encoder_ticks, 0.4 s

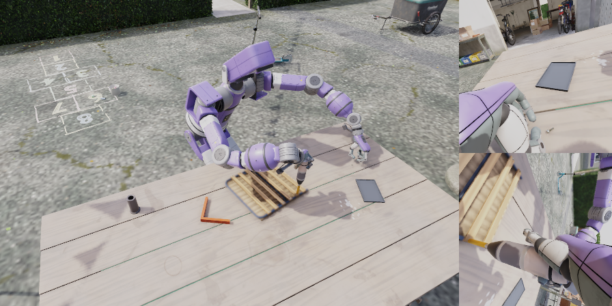R joints 102 26 -41 70 96 -83 -121, 656 -65 191, 64 43 -64, -68 71 -20, 0, tips 72 92 78, 21 34 81, 5 36 71, -12 43 47. L joints 127 43 -128 52 -33 30 162, 697 324 28, -2 -31 -95, -100 7 0, 4, tips 18 -33 106, 18 -61 108, 6 -43 74, -10 -40 66. Torso joints 319. Base. Camera 1062 -961 1063, -55 53 -64, 70 72 -1
3203,2349,1577,2849,3136,1104,667,0,72,92,78,21,34,81,5,36,71,-12,43,47,3491,2537,597,2635,1675,2394,3887,4,18,-33,106,18,-61,108,6,-43,74,-10,-40,66,319,0,0,2048

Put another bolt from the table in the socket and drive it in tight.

3204,2347,1575,2850,3134,1103,670,0,65,95,81,21,32,74,5,37,64,-13,45,46,3491,2537,597,2636,1675,2393,3887,4,18,-34,106,18,-61,108,6,-43,75,-10,-40,66,319,0,0,2048
